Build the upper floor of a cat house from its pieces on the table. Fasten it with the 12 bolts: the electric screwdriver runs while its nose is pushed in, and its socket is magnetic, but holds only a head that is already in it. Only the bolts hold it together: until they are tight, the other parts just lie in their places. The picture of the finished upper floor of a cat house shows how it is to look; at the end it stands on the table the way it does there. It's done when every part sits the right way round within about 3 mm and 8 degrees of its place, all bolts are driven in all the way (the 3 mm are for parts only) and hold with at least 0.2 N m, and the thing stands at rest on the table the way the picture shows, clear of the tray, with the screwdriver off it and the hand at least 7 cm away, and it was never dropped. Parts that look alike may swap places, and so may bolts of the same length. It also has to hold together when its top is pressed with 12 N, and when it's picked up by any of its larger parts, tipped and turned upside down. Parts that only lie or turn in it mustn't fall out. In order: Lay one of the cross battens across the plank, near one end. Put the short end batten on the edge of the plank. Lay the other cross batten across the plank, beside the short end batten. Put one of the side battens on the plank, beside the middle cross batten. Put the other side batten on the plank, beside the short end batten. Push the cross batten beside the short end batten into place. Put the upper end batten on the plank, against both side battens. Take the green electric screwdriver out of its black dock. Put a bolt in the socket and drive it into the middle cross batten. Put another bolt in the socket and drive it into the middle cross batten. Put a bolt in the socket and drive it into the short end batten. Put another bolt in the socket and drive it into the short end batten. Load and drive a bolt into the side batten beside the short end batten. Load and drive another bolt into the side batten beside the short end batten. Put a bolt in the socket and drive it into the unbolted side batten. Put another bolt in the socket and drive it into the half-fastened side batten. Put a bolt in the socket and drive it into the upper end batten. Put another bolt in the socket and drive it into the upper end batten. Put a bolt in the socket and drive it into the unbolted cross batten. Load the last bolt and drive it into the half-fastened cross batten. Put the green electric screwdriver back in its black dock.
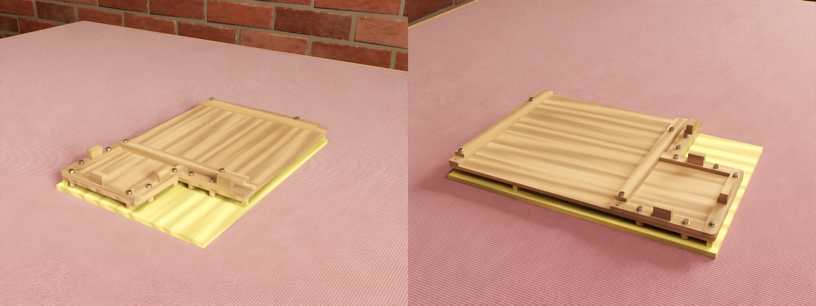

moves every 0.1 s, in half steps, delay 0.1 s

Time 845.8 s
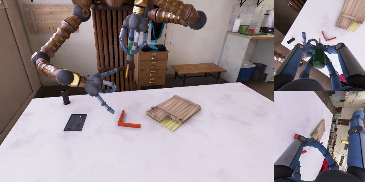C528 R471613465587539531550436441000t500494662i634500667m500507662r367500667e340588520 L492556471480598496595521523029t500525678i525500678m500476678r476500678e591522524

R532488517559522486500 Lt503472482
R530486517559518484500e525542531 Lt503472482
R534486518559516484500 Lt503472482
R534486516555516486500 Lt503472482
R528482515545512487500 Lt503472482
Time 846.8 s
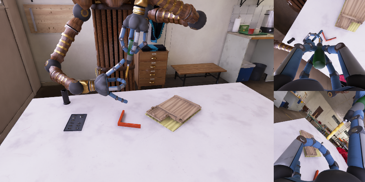C528 R485604470598497519519500402000t500494662i634500667m500507662r367500667e348605536 L493556471480598496595521523029t500525678i525500678m500476678r476500678e591522524

R500496502 Lt503472482
Lt503472482
Lt503472482
Lt503472482
Lt503472482
Lt503472482
Lt503472482
Lt503472482
Lt503472482
Lt503472482
Lt503472482
Lt503472482
Lt503472482
Lt503472482
Lt503472482
Lt503472482
Lt503472482
Lt503472482
Lt503472482
Lt503472482
Lt503472482
Lt503472482
Lt503472482
Lt503472482
Lt503472482
Lt503472482
Lt503472482
Lt503472482
Lt503472482
Lt503472482
Lt504472482
Lt504472482
Lt504472482
Lt504472482
Lt504472482
Lt504472482
Lt504472482
Lt504472482
Lt504472482
Lt504472482
Lt504472482
Lt504472482
Lt504472482
Lt504472482
Lt504472482
Lt504472482
Lt504472482i459499471
Lt504472482
Lt504472482
Lt504472482
Lt504472482m500538473
Lt504472482
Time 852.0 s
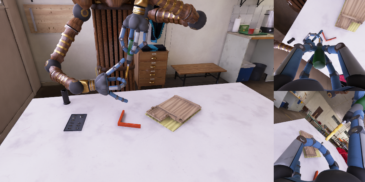C528 R485603470598496519520500402000t500494662i634500667m500507662r367500667e348605536 L493556471480598496595521523029t500525678i525500678m500476678r476500678e591522524

Lt504472483
Lt504472483i458500471
Lt504472482i458500470
Lt504472483
Lt504472483i459500471
Lt504472482
Lt504472483
Lt504472483i458500471
Lt504472483
Lt504472483
Lt504472483i459500471
Lt504472483
Lt504472483
Lt504472483
Lt504472483m501538474
Lt504472483
Lt504472483
Lt504472482
Lt504472482
Lt504472482
Lt504472482
Lt504472482
Lt504472483
Lt504472483
Lt504472482
Lt504472482
Lt504472482
Lt504472483
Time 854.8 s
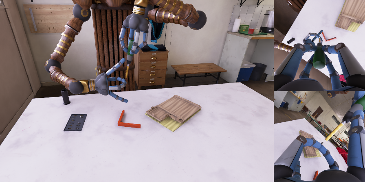C528 R485603470598496519520500402000t500494662i634500667m500507662r367500667e348605536 L493556471480598496595521523029t500525678i525500678m500476678r476500678e591522524

Lt504472483
Lt504472482
Lt504472482
Lt504472483
Lt504472483
Lt504472483r534502477
Lt504472482
Lt504472483
Lt504472483
Lt504472483
Lt504472483
Lt504472483
Lt504472483
Lt504472483
Lt504472483
Lt504472483
Lt504472483
Lt504472483
Lt504472483
Lt504472483
Lt504472483
Lt504472483
Lt504472483
Lt504472483
Lt504472483
Lt504472483
Lt504472483
Lt504472483
Lt504472483
Lt504472483
Lt504472483
Lt504472483
Lt504472483
Lt504472483
Lt504472483
Lt504472483
R498498504 Lt504472483
R499498506 Lt504472483
R499500506 Lt504472483
Lt504472483
Lt504472483
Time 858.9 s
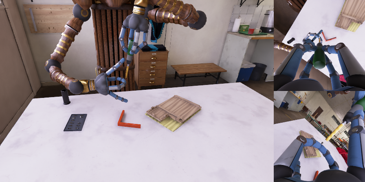C528 R485603471598496519519500402000t500494662i635500667m500507662r367500667e348605537 L493556471480598496595521523029t500525678i525500678m500476678r476500678e591522524

Lt504472483
Lt504472483
Lt504472483
Lt504472483
Lt504472483
Lt504472483
Lt504472483
Lt504472483
Lt504472483
Lt504472483
Lt504472483
Lt504472483
Lt504472483
Lt504472483
Lt504472483
Lt504472483
Lt504472483
Lt504472483
Lt504472483
Lt504472483
Lt504472483
Lt504472483
Lt504472483
Lt504472483
Lt504472483
Lt504472483
Lt504472483
Lt504472483
Lt504472483
Lt504472483
Lt504472483
Lt504472483
Lt504472483
Lt504472483
Lt504472483r534501477
Lt504472483
Lt504472483
Lt504472483
Lt504472483
Lt504472483
Lt504472483
Lt504472483
Lt504472483
Lt504472483
Lt504472483
Lt504472483
Lt504472483
Lt504472483
Lt504472483
Lt504472483
Lt504472483r534502477
Lt504472483
Lt504472483
Lt504472483
Lt504472483
Lt504472483
Lt504472483
Lt504472483
R500494500498500500500 Lt504472483
R502488498498500502500 Lt504472483
R504488498498500504500 Lt504472483
R504488498 Lt504472483
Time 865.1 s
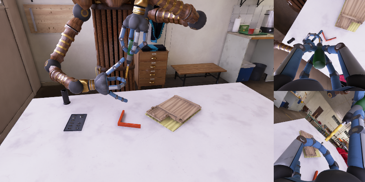C528 R485603471598497520520500402000t500494662i635500667m500507662r367500667e347604536 L493556471480598496595521523029t500525678i525500678m500476678r476500678e591522524

R502488498 Lt504472483
R500492502 Lt504472483
R500494504 Lt504472483
R500494504 Lt504472483
R500494504 Lt504472483
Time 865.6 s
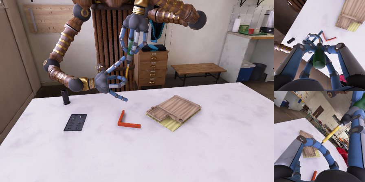C528 R486600470598498520520500402000t500494662i635500667m500507662r367500667e347603534 L493556471480598496595521523029t500525678i525500678m500476678r476500678e591522524

R500494502 L500496502500496500500t504472483
R502494502 L500496502506472501500t504472483i459500472
R502494502 L498498504510444503500t504472483e500492500
R502494504 L500500504514424502500t504472483
R502494504 L500498504517414504500t504472483i458500471e502488502
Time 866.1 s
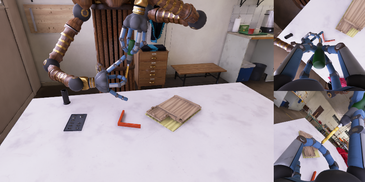C528 R486599470598498520520500402000t500494662i635500667m500507662r367500667e347602534 L492556471480598496590520538029t500525678i525500678m500476678r476500678e591521524

Rt500501499 L500496502517410506500t504472483
R502496504 L502496502517408504500t504472483i458500470e502488502
R502496504e499496490 L502498502519408504500t504472482
R502496502 L500496502519410506500t504472483e502486502
R500496502 L500498502515422504500t504472483
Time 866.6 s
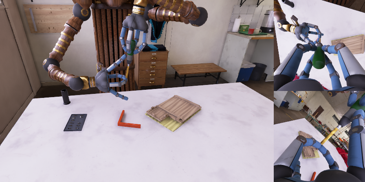C528 R486598470598498520520500402000t500493662i635500667m499508662r367500667e346601533 L493556471481598495521509597029t500525678i525500679m500476678r476500678e592517525

R500496502 L500496502510442503500t504472482
Rm501497498 L500498504502490502500t504472483i458500471
L500496502490548499500t504472483
L500496502484580498500t504472483e498514498
R502498504 L498496502482588498500t504472482i458500470
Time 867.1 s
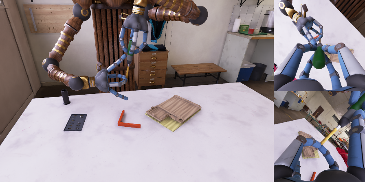C528 R486598470598498520520500402000t500493663i635500667m500508663r367500667e346601533 L493556471481598495488503599029t500525678i525500679m500476678r476500678e592517525

L498496502482588498500t504472482
R500498504 L498496504483588496500t504473483e495512494
Re499504494 L498496504483588496500t504473483
L498496502482586498500t504473483m500538473
L500496502482586498500t504473483
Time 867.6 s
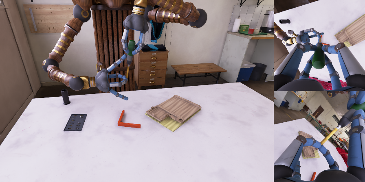C528 R486598470598498520520500402000t500493663i635500667m500508663r367500667e346602532 L492556471480598496573518566029t500525678i525500679m500476678r476500678e591520524

L500500504484586498500t504473483e493516495
R500498502e504500496 L500498502492542499500t504473483
R498496500 L498498502504474502500t504473483
L498498504506466501500t504473483
L498500504498506500500t504473483
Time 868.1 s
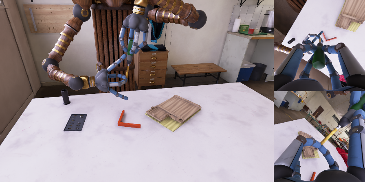C528 R486598470598498520520500402000t500493663i635500667m500508663r367500667e346601533 L492556471480598496594521528029t500525678i525500679m500476678r476500678e591521524

R502496502 L500498502494522501500t504473483
L500498502496512500500t504473483
L500498504t504473483
Lt504473483
Lt504473483
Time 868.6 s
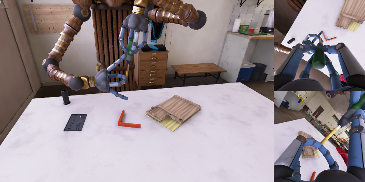C528 R486598470598498520520500402000t500493663i635500667m500508663r367500667e346601532 L492556471480598496595521522029t500525678i525500679m500476678r476500678e591522524

Lt504473484
R500500502 Lt504473484
R498504504 Lt504473484
R498506504 Lt504473483
R500508502 Lt504473483
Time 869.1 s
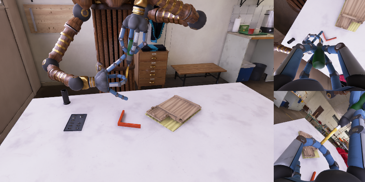C528 R486598470598498520520500402000t500493663i635500667m500508663r367500667e346602533 L492556471480598496595521522029t500525678i525500679m500476678r476500678e591522524

R500508500 Lt504473483
Lt504473483
Lt504473483
Lt504473483
Lt504473483
Lt504473483
Lt504473483
Lt504473483
Lt504473483
Lt504473483
Rm499497498 Lt504473484
Lt504473484
Lt504473483
Lt504473483
Lt504473484
Lt504473484r534501478
Lt504473484
Lt504473483
Lt504473483
Lt504473483
Lt504473483
Lt504473483
Lt504473483
Rt500501499 Lt504473483
Lt504473483
Lt504473483m501539472
Lt504473483
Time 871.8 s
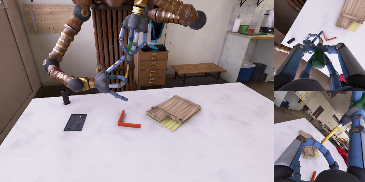C528 R486600470598498520520500402000t500493663i636500666m500508663r367500667e346602533 L492556471480598496595521522029t500525678i525500679m500476678r476500678e591522524

Lt504473484
Lt504473483
Lt504473483
Lt504473483
Lt504473483
Lt504473483
Lt504473483
Lt504473483
Lt504473483
Lt504473483
Lt504473483
Lt504473483
Lt504473483
Lt504473483
Lt504473483
Lt504473483
Lt504473484
Lt504473484
Lt504473484
Lt504473483
Lt504473483
Lt504473483
Lt504473484i458499470
Lt504473484
Lt504473484
Lt504473484
Lt504473484
Lt504473484
Lt504473484
Lt504473484
Lt504473484
Lt504473484
Lt504473484
Lt504473484m500539472
Lt504473484
Lt504473484i458500469
Lt504473484i457500469
Lt504473484
Lt504473484
Lt504473484i458500470
Lt504473484
Rm499497497 Lt504473484
Lt504473484
Lt504473483i458500469
Rm499497498 Lt504473483
Lt504473484
Lt504473484
Lt504473484
Lt504473484
Lt504473484
Lt504473484m501539472
Lt504473484
Lt504473484i458500470
Lt504473484
Rm500497498 Lt504473484
Lt504473484
Lt504473484
Lt504473484
Lt504473484
Lt504473484
Lt504473484r533502478
Lt504473484
Lt504473484
Lt504473484
Lt504473484
Lt504473484
Lt504473484
Lt504473484
Lt504473484r533501478
Lt504473484
Lt504473483
Lt504473483
Lt504473484
Lt504474484
Rm501497498 Lt504474484
Lt504473484
Lt504473484
Rt500501500 Lt504473484
Ri501500499m500499499 Lt504474484
Rt500499500i501500500m500501500 Lt504474484
Rt500498500m500502500 Lt504473484
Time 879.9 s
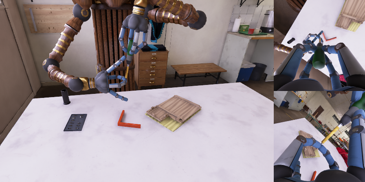C528 R486600470598498520520500402000t500493663i635500667m500508663r367500667e346602533 L492556471480598496595521522029t500525678i525500679m500476678r476500678e591522524

Rt500497500i501500499m500502500 Lt504473484
Rt500497500m500503500 Lt504474483
Ri499500501 Lt504474484
Lt504473484
Rt500499500i502500499r498500498 Lt504473484
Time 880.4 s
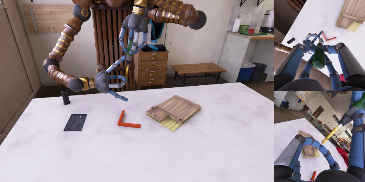C528 R486600470598498520520500402001t500490663i636500666m500511662r367500667e346602533 L492556471480598496595521522029t500525678i525500679m500476678r476500678e591522524

Rt500499500i506500495r493500495 Lt504473484
R498498502i507500495r491500493 Lt504473484
R494498501t500499500i508500493r492500494 Lt504473484
R488500501r494500495 Lt504473484
R480500498i505500496r496500497 Lt504473484
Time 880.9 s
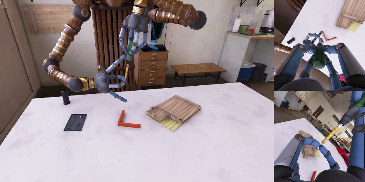C528 R485600469598498520520500402004t500488663i641500662m500512662r359500661e346602533 L492556471479598496595521522029t500525678i525500679m500476678r476500678e591522524

R471500495498500500500 Lt504473483i458499469
R459502492492498503500r499500499 L502498502t504473483
R451506491487496505500e479480492 L506502501500500498500t504473484
R455508489475492509500 L518514502t504473484i458499470
R461512490463488512500 L531526505502500496500t504473484
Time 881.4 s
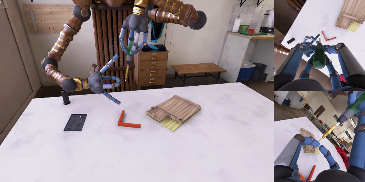C528 R477601468598500520520496402004t500488663i646500658m500512662r355500658e342600535 L492556471480598496595521522029t500525678i525500678m500476678r476500678e591522524

R467516491450484517500e481458458 L545540507501500494500t504473483
R469518491440480520500 L557550508501500492500t504473483i458500469
R471516491438476521500e483446450 L565560509501500490500t504473483
R473514489438474521500 L569566507501498490500t504473483
R473516489440470520500 L569568507501500490500t504473483e528526535
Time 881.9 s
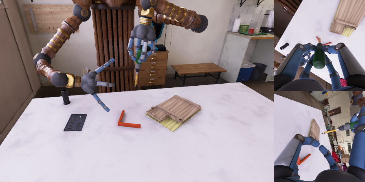C528 R466607464591529529540454421004t500488663i646500658m500512662r354500658e336589526 L506570472486599497596514522029t500525678i525500678m500476678r476500678e598529531

R473520491442466520500e491446451 L567568509503500490500t504473483
R473520489446466520500 L566564511503500490500t504473483
R475520491450466517500 L562558514501500490500t504473483
R477520492450462517500e500450460 L554548512501500492500t504473483
R477518492450458519500 L545538509501500494500t504473483
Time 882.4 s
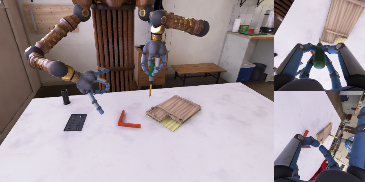C528 R457614461574560530567432471004t500488663i646500658m500512662r354500658e333576515 L525589474495600499597505523029t500525678i525500678m500476678r476500678e606537542

R473518493452454521500 L537530506t504473483
R473520493454452523500 L529524507t504473483e510506515
R473520493456450523500e510444459 L521518506t504473483
R473518495458450523500 L515512504500500498500t504473483
R473520495464450524500 L508508503t504473483
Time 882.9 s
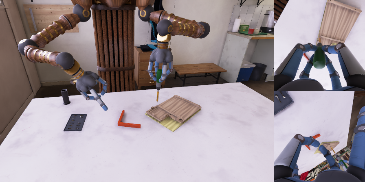C528 R449621458547585524577447535005t500488663i646500658m500512662r354500658e333562505 L535599475498600500597502523029t500525678i525500678m500476678r476500678e610540549

R475520495468450523500 L504504504t504473483
R475520495471448525500e522450461 Lt504473483
R473524493473446527500 Lt504473483
R469528491475446527500 L500496502t504473483
R465536492476452525500 Lt504473483
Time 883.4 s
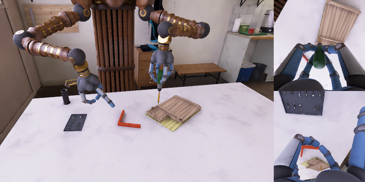C528 R441628455517598512554481582005t500488663i646500658m500512662r354500658e337549496 L536600476499600500597501523029t500525678i525500678m500476678r476500678e610540550

R457546489482466518500e505484491 Lt504473483
R452556487489478511500 Lt504473483
R450556485494490505500 Lt504473483
R457552489 Lt504473483
R467538491 Lt504473483
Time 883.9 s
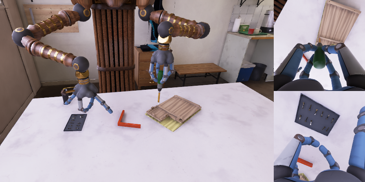C528 R430641451500600501529499596005t500488663i646500658m500512662r354500658e337547496 L536600476499600500597501523029t500525678i525500678m500476678r476500678e610540550

R479524494 Lt504473483
R490510499 Lt504473483
Lt504473483
Lt504473483
Lt504473483m500539472
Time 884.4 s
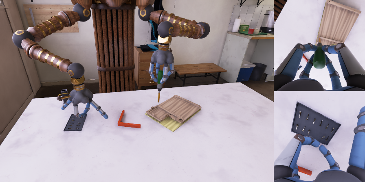C528 R423648449501600500529499596005t500488663i646500658m500512662r354500658e335550498 L536600476499600500597501523029t500525678i525500678m500476678r476500678e610540550

Lt504473483
Lt504473483
Lt504473483i458499469
Lt504473483m501539472
Lt504473484
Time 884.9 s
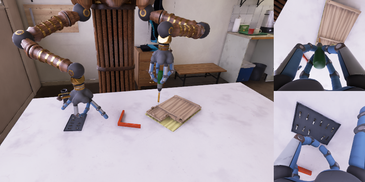C528 R423648449501600500529500596005t500488663i646500658m500512662r354500658e335550498 L536600476499600500597501523029t500525678i524500678m500476678r475500678e610540550

Lt504473484
Lt504473483
Lt504473483
Lt504473483i458500469
Lt504473483
Lt504473483
Lt504473483
Lt504473483
Lt504473483
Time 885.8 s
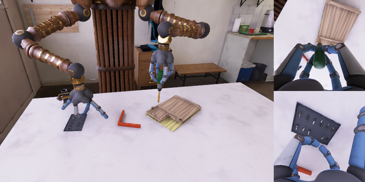C528 R423648449501600500529500596005t500488663i646500658m500512662r354500658e335550498 L536600476499600500597501523029t500525678i524500678m500476678r475500678e610540550

Lt504473483
Lt504473483
Lt504473483
Lt504473483
Lt504473483
Lt504473483
Lt504473483
Lt504473483
Lt504473483
Lt504473483
Lt504473483
Lt504473483
Lt504473483
Lt504473483r534500478
Lt504473483
Lt504473483
Lt504473484i458500470
Lt504473484
Lt504473483
Lt504473483
Lt504473483
Lt504473483
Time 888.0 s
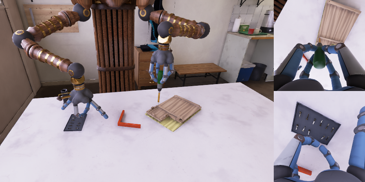C528 R423648449501600500529500596005t500488663i646500658m500512662r354500658e335550498 L536600476499600500597501523029t500525678i524500678m500476678r475500678e610540550

Lt504473483
Lt504473483
Lt504473483
Lt504473483
Lt504473483
Lt504473483
Lt504473483
Lt504473483
Lt504473483
Lt504473483
Lt504473483
Lt504473483
Lt504473483
Lt504473483
Lt504473483
Lt504473483
Lt504473483
Lt504473483
Lt504473483m502539472
Lt504473483
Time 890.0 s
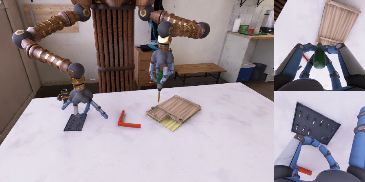C528 R423648449501600500529500596005t500488663i646500658m500512662r354500658e335550498 L536600476499600500597501523029t500525678i524500678m500476678r475500678e610540550

Lt504473483i459500470
Lt504473483i459500471m501539472
Lt504473483
Lt504473483
Lt504473483
Lt504473483
Lt504473483
Lt504473483
Lt504473483
Lt504473483
Lt504473483
Lt504473483
Lt504473483
Lt504473483r534501478
Lt504473483
Lt504473483
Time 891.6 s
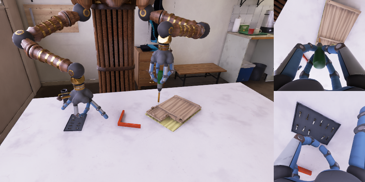C528 R423648449501600500529500596005t500488663i646500658m500512662r354500658e335550498 L536600476499600500597501523029t500525678i525501678m500476678r476500678e610540550

Lt504473483
Lt504473483
Lt504473483
Lt504473483
Lt504473483
Lt504473483
Lt504473483m500539472
Lt504473483i459499470
Lt504473483i458499470
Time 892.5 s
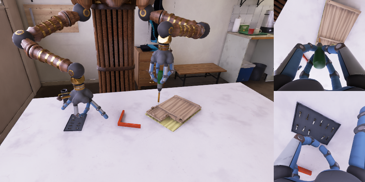C528 R423648449501600500529500596005t500488663i646500658m500512662r354500658e335550498 L536600476499600500597501523029t500525678i524500678m500476678r475500678e610540550

Lt504473483
Lt504473483m501539472
Lt504473483
Lt504473484
Lt504473484
Lt504473484
Lt504473484
Lt504473484
Lt504473483
Lt504473483
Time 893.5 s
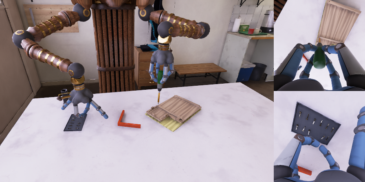C528 R423648449501600500529500596005t500488663i646500658m500512662r354500658e335550498 L536600476499600500597501523029t500525678i524500678m500476678r475500678e610540550

Lt504473484i458500470
Lt504473484
Lt504473483
Lt504473483
Lt504473483
Lt504473483
Lt504473483
Lt504473483
Lt504473483
